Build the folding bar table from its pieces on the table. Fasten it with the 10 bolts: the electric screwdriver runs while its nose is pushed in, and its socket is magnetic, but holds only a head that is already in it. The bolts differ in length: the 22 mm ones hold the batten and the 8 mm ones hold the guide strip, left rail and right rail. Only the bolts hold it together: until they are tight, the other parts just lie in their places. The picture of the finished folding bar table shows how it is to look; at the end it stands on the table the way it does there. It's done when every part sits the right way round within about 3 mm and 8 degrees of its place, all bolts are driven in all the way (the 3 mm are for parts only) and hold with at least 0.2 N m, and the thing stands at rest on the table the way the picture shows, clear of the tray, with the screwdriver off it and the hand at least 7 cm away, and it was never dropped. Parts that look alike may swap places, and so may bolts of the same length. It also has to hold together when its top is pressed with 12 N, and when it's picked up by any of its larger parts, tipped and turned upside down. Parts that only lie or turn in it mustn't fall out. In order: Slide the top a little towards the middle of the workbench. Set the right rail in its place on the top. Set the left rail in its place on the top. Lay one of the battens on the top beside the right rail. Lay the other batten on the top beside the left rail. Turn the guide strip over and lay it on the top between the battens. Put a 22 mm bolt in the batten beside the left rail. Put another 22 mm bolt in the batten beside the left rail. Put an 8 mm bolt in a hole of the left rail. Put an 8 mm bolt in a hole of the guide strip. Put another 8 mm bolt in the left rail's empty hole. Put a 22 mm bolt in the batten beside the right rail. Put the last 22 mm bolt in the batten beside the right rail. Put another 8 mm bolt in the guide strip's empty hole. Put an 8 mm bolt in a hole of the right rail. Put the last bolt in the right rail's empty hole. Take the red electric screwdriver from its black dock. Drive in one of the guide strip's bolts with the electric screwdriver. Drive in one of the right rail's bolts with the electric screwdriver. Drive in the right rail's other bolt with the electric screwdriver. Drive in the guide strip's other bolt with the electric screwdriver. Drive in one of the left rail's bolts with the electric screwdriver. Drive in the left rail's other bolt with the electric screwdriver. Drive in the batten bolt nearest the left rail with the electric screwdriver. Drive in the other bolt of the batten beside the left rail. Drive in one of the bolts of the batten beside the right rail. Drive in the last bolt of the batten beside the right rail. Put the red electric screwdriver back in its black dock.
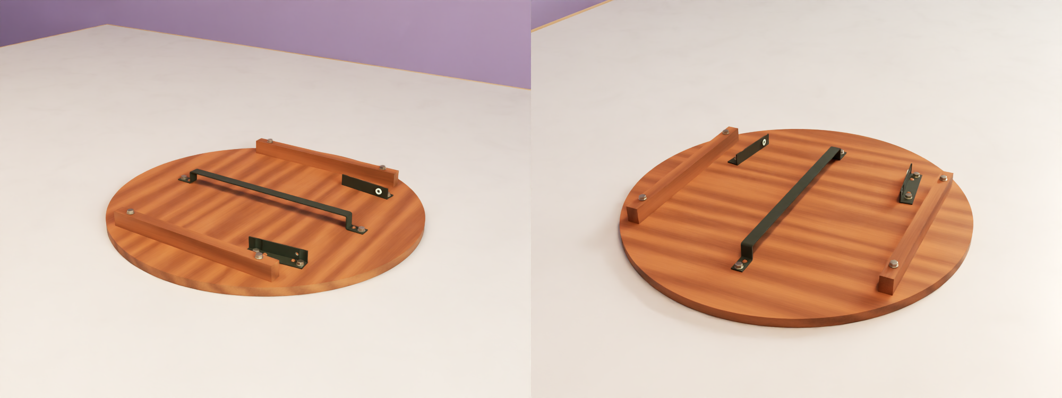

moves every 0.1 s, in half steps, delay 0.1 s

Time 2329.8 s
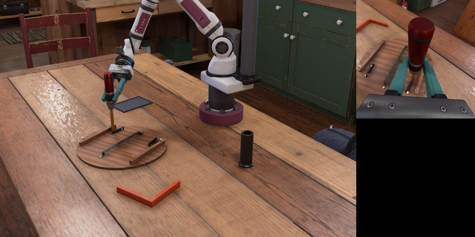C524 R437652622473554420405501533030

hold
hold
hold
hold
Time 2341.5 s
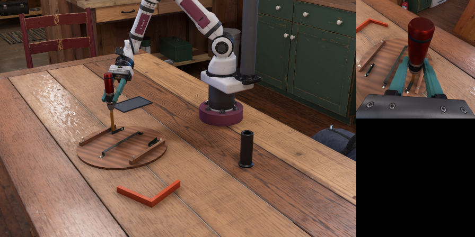C524 R437652623473554420405501533030

hold
hold
hold
hold
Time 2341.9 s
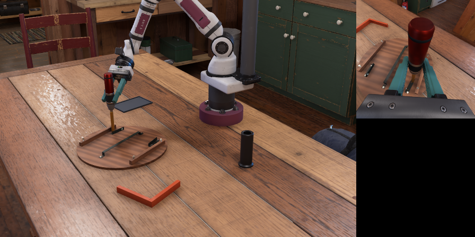C524 R437652623473554420406501533030

hold
hold
hold
hold
hold
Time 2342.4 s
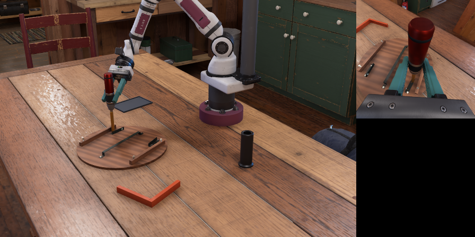C524 R437652623473554420406501533030

hold
hold
hold
hold
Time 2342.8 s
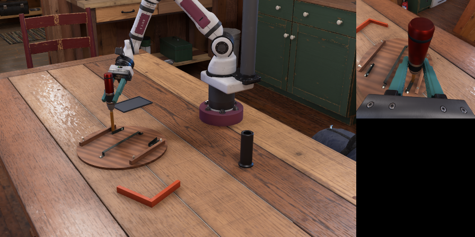C524 R437652623473554420406501533030

hold
hold
hold
hold
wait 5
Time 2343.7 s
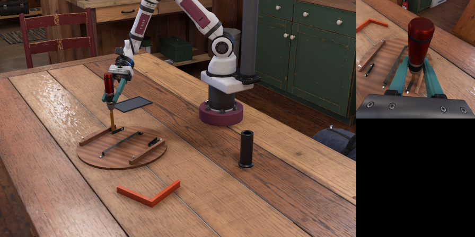C524 R437652623473554420406501533030

hold
hold
hold
hold
hold
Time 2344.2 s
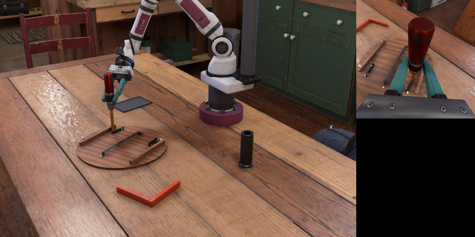C524 R437652623473554420406501533030

hold
hold
hold
hold
hold
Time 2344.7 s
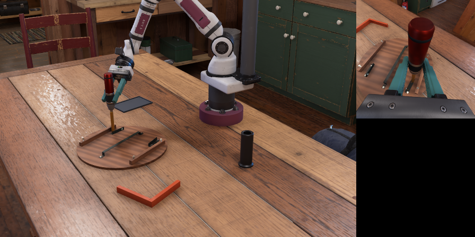C524 R437652623473554420406501533030

hold
hold
hold
hold
hold
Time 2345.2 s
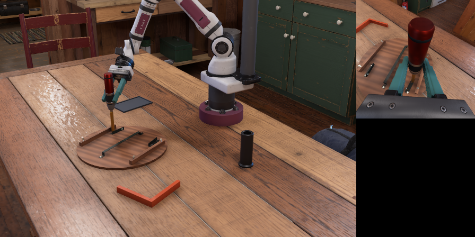C524 R437652623473554420406501533030

hold
hold
hold
hold
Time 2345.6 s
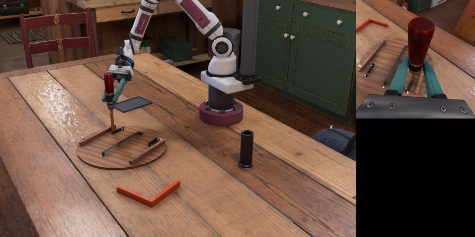C524 R437652623473554420406501533030

hold
hold
hold
hold
R500506498
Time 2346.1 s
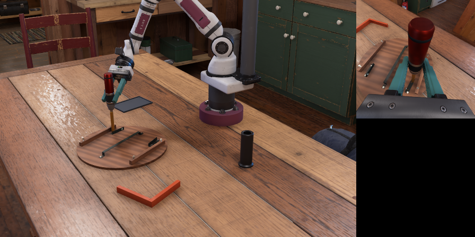C524 R437652623473554420406501533030

R500500500500500500500
R500494500498500502500
R503496507493500503500
R506500513487500504500
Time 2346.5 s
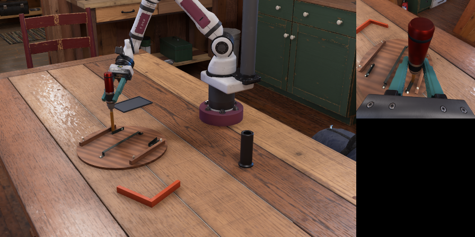C524 R437651623473553420405501533030

R509502520482500507500
R510500524480500509500
R511502526478500508500
R513504529478500508500
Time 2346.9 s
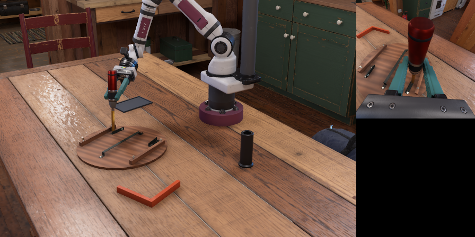C524 R439651627470540413406500533030

R513506531478500508500
R511508530481498507500
R511508526485498505500
R508506522487500504500
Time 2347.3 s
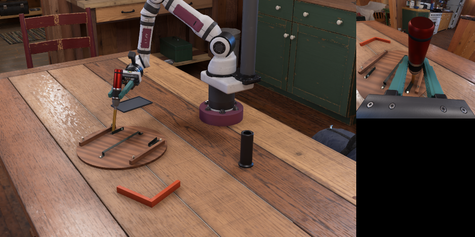C524 R441652633467519407406499533030

R505504515491500503500
R504498509496498501500
R503484505498500502500
R500468500500500500500
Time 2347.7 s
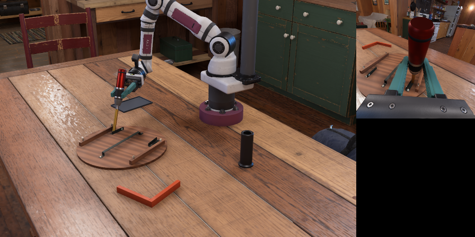C524 R443652637467511406405499533030

R499464494509500496500
R502470488520500491500
R503480482526500491500
R504488480528500489500
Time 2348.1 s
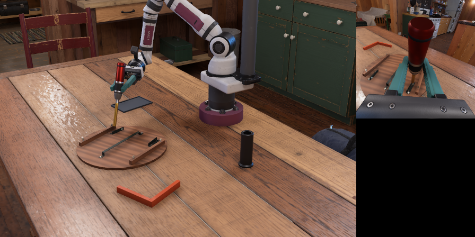C524 R443646636467519407406499533030

R504494480529502487500
R504496480531502487500
R501496484528502489500
R500498488522502492500
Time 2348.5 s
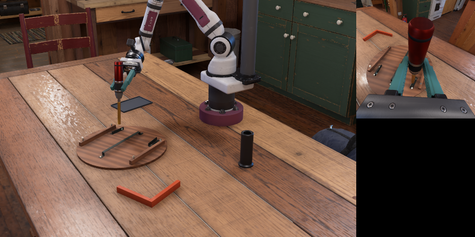C524 R444644631470543415406501534030

R499498492513500494500
hold
hold
hold
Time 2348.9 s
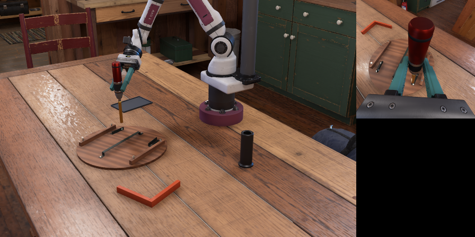C524 R444644629472554421406501534030

hold
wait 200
R499504504
R497514508500502500500
R497518508
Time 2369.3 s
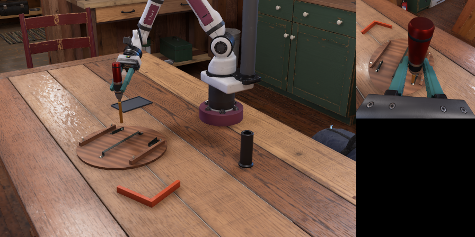C524 R444645630472554421406501534030

R497516504
R498510502
R500504502
hold
